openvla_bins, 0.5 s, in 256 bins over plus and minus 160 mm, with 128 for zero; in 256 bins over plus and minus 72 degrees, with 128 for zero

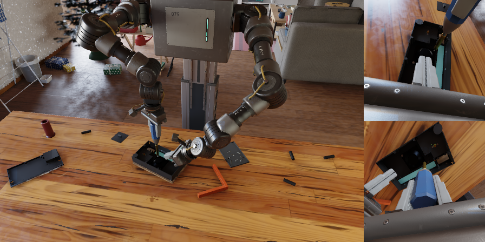R -114 46 1102, 1 79 62, -67 -45 59, 34. L -60 148 1088, -67 23 71, 52 -54 66, 1. Base. Camera 892, -2 -78 -62

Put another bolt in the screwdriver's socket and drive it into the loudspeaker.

128 129 128 128 128 128 0 128 128 128 128 128 128 12 128 128 128
